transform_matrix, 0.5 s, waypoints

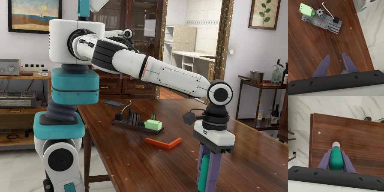R 321 -694 893, -2 -1 -100, 0 100 -1, 37. L 389 400 1009, 0 0 -100, -97 26 0, 50. Base. Camera -105 -1343 1292, 33 92 -21, 95 -32 7
right matrix: -1.000 0.005 -0.024 0.321 0.005 1.000 -0.009 -0.694 0.024 -0.009 -1.000 0.893; gripper: 0.037
left matrix: -0.256 -0.967 -0.003 0.389 -0.967 0.256 -0.002 0.400 0.003 0.002 -1.000 1.009; gripper: 0.050
base: 0.000 0.000 0.000

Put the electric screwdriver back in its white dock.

right matrix: -1.000 0.005 -0.016 0.324 0.005 1.000 -0.004 -0.693 0.016 -0.004 -1.000 0.892; gripper: 0.052
left matrix: -0.256 -0.967 -0.003 0.390 -0.967 0.256 -0.002 0.400 0.003 0.003 -1.000 1.009
